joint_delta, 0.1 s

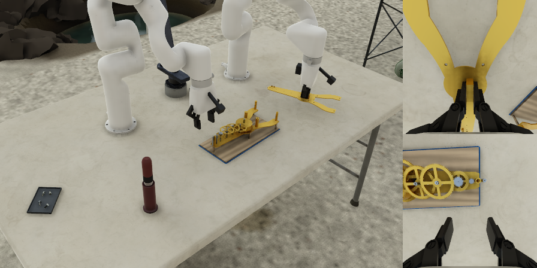R joints -8 -19 44 156 17 34 22, 358 -144 106, 12 0 -99, 0 -100 0, 60. L joints -20 0 18 143 -1 36 21, 455 344 84, 0 0 -100, 39 -92 0, 11. Camera 1324 -1012 1020, -60 53 -60, 65 76 2

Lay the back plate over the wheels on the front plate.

L503495502499502506511489
